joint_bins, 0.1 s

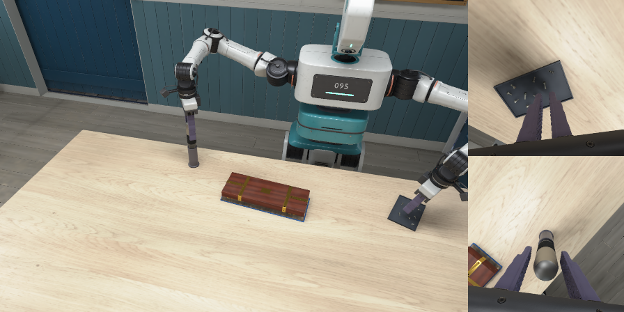R joints 52 113 -52 110 -76 88 62, 275 -543 165, 0 1 -100, -87 -49 0, 55. L joints 89 67 -100 107 -78 80 90, 384 292 48, -16 -20 -97, 79 -61 0, 13. Torso joints 290. Base. Camera 1331 -130 938, -76 -17 -62, -22 97 0

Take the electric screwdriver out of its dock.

127 127 125 129 127 124 128 100 128 128 128 128 128 128 128 25 128 128 128 128
